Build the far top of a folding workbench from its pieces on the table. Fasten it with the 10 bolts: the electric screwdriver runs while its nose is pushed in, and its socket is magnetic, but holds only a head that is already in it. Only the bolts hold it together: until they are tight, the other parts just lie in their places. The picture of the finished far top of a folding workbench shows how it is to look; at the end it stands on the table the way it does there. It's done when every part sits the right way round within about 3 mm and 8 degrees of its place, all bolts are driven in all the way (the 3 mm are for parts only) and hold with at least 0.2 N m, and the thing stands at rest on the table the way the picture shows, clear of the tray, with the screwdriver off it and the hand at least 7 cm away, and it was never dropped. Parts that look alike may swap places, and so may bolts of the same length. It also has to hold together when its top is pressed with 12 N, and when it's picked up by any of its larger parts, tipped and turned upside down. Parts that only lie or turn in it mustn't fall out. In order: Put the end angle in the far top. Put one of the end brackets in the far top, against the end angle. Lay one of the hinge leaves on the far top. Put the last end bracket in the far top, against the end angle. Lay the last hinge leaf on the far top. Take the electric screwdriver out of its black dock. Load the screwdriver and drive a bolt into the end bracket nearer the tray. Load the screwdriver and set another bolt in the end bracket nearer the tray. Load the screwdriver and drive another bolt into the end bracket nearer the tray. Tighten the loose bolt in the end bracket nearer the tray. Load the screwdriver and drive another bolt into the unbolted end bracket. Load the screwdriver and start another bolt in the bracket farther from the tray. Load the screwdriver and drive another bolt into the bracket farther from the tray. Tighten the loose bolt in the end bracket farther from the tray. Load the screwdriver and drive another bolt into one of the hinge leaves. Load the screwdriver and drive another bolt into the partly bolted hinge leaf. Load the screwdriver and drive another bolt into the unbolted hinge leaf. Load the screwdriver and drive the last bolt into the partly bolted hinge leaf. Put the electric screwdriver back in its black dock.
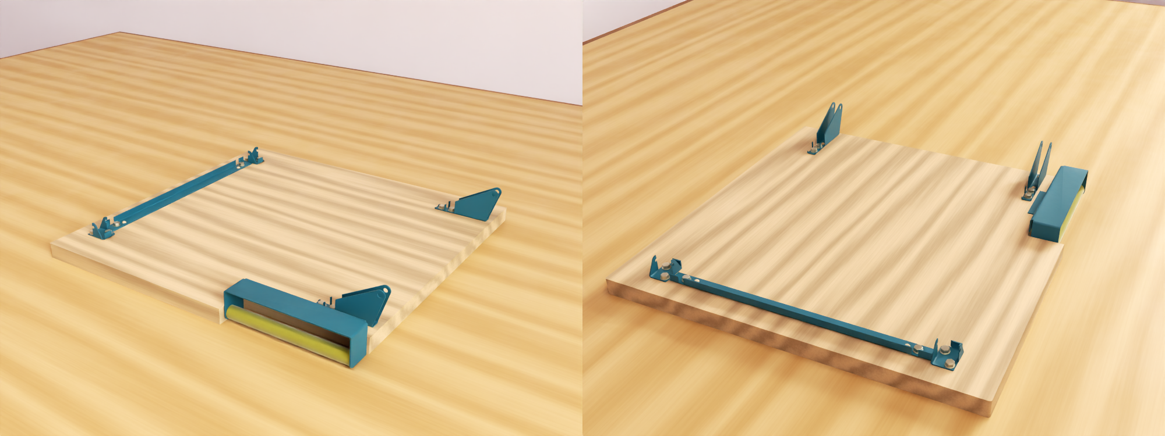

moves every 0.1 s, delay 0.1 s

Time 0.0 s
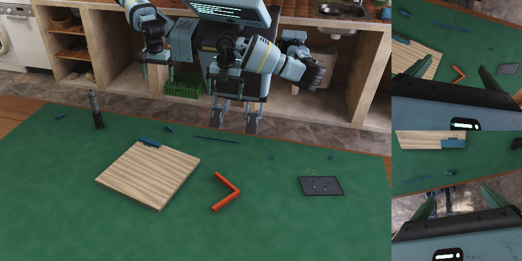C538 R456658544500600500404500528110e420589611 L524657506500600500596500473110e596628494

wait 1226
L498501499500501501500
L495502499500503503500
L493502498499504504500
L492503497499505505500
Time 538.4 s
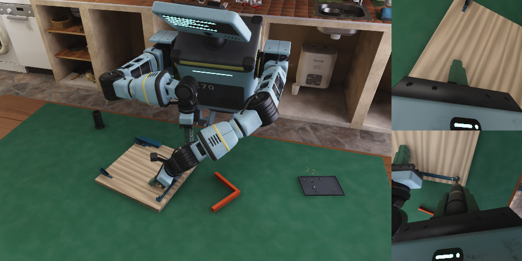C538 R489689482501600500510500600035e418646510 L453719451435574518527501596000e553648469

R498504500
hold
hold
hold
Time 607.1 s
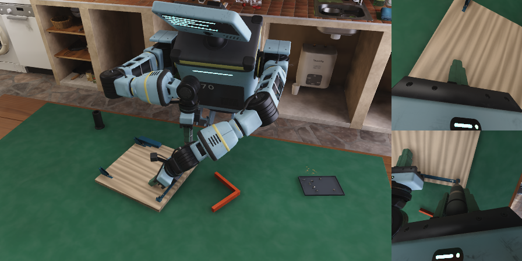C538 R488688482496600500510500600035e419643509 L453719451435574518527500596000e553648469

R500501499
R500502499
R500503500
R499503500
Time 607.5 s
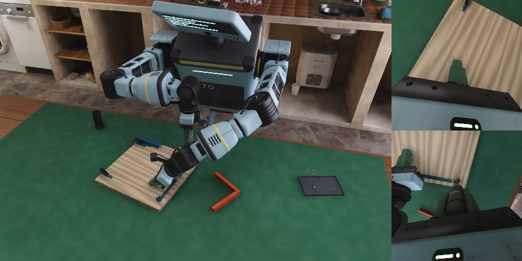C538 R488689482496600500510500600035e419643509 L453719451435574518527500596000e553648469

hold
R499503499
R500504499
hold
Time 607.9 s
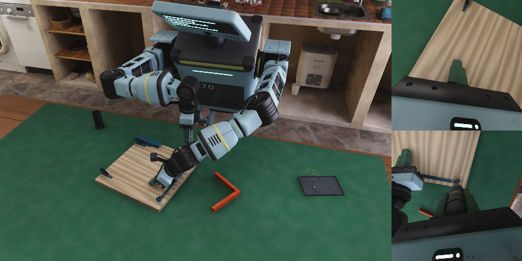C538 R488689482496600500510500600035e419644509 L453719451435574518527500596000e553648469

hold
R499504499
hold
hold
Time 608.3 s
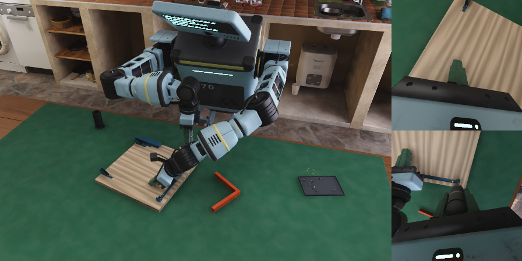C538 R488689482496600500510500600035e419644509 L453719451435574518527501596000e553648469

R500504500
hold
hold
R499504499
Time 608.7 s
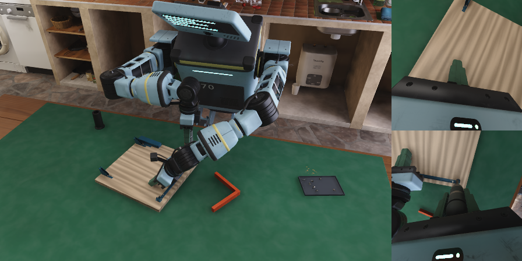C538 R488690482496600500510500600035e419644509 L453719451435574518527501596000e553648469

hold
hold
R499505499
R500504500
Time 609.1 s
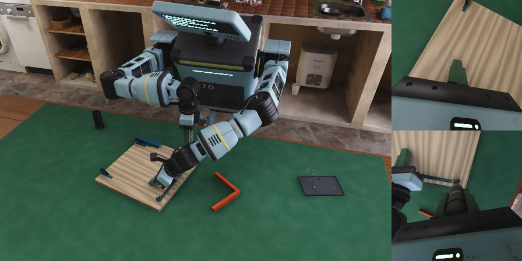C538 R488690482496600500510500600035e419644509 L453719451435574518527501596000e553648469

hold
hold
R499505499
hold
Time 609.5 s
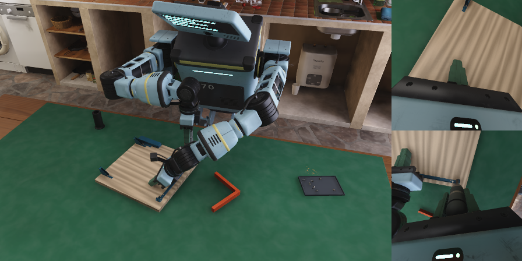C538 R488690482496600500510500600035e419644509 L453719451435574518527501596000e553648469

hold
hold
hold
hold
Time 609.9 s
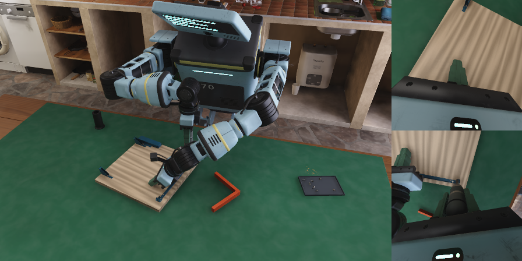C538 R488690482496600500509500600035e419644509 L453719451435574518527501596000e553648469

hold
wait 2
R499505500
hold
R499504500
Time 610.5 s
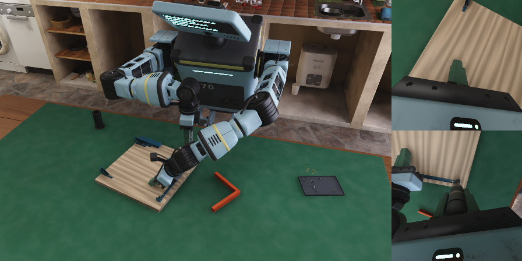C538 R488690482496600500510500600035e419644509 L453719451435574518527501596000e553648469

hold
hold
hold
hold
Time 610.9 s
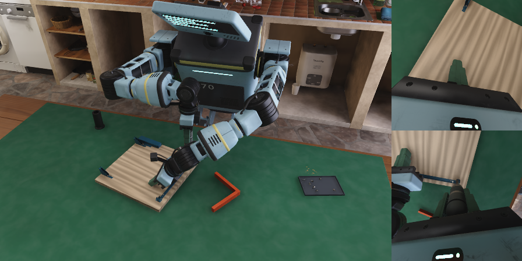C538 R488690482496600500510500600035e419644509 L453719451435574518527501596000e553648469

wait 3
Re505535498
hold
R499505499
R499503499
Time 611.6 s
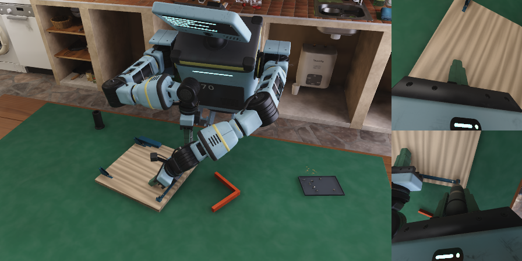C538 R488690482496600500510500600035e420653509 L453719451435574518527501596000e553648469

R499502499e499493501
R500497500e498487500
R500493500e499486500
R500488500e499482500
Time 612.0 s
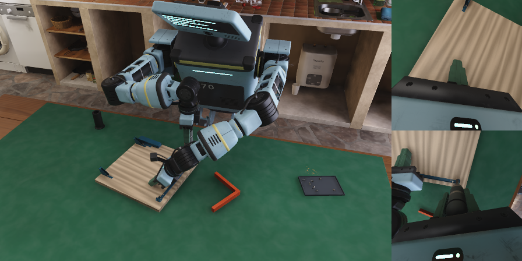C538 R488689482496600501510500599035e420650509 L453719451435574518527500596000e553648469

R499482500e498474501
R499485500e499478501
R500486499e499482502
R500490499e500486502
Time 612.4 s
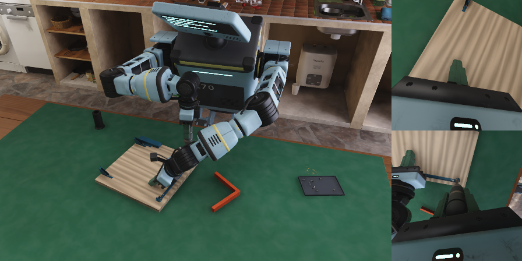C538 R488684482496600500510500600035e419641509 L453719451435574518527500596000e553648469

R499494499e499488502
hold
hold
hold
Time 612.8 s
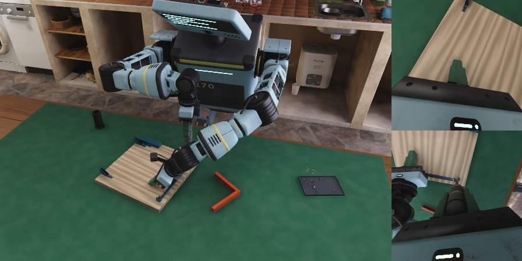C538 R488682482496600500510500600035e419637510 L453719451435574518527500596000e553648470

R500499500
hold
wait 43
L501501501500500499514
L502496501500500499512
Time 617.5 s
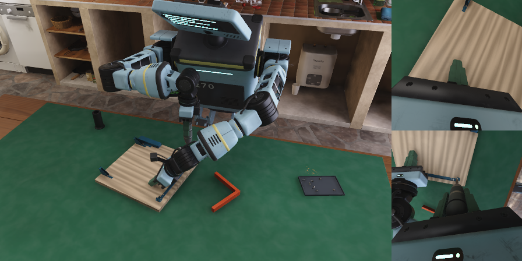C538 R488681482496600500510500600035e419637510 L453719451435574518527500596000e553648470

L502487501
L502475500
R500497498 L506473500499501499500
R500495494 L514477500499501498500
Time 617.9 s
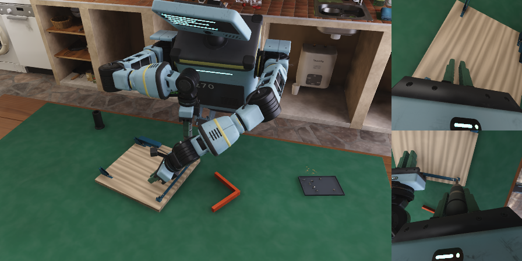C538 R488681482496600500510500600035e419637510 L454712451436575518527500596012e554643469

R500490488500499500500 L526485500499501497500
R501483481500497500500 L539493498498501496500
R501477473500496500500e512478497 L548499497497502495500
R500474468500496500500 L552502497497502494500
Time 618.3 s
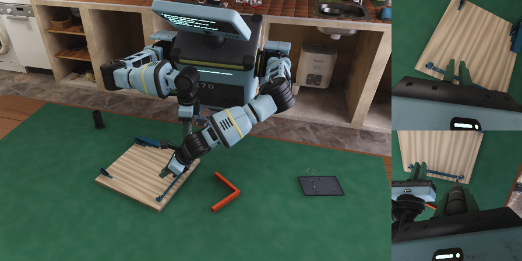C538 R488676475496600501507499600035e421635509 L468707451440578516529502596012e564633467

R500475469500497500500 L552502497497502494500
R500481476500498500500 L551503498498502494500
R501484482499498500500e512488498 L550497497497502494500
R501489488 L552497498497502494500
